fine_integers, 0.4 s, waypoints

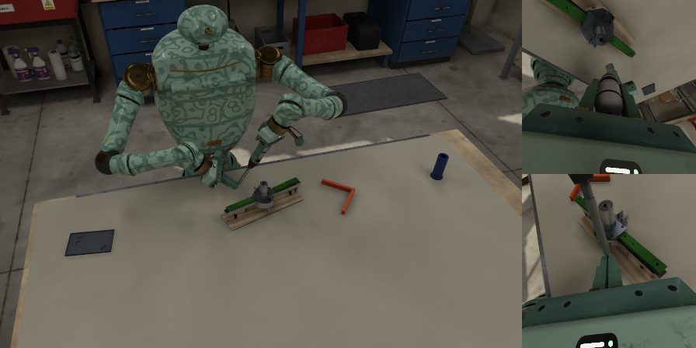R 440 19 101, 21 72 -66, 96 -27 0, 2. L 464 102 238, -12 -45 -89, 63 -72 29, 36. Base. Camera 1556 -194 1159, -72 20 -66, 27 96 0
44046,1851,10090,-19786,-14961,-9005,154,46361,10160,23766,25666,8791,-3672,3599,0,0,0

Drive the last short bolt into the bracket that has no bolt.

44059,1909,10227,-19747,-14936,-9057,0,46327,10213,23578,26606,1947,-2168,2632,1,-3,0
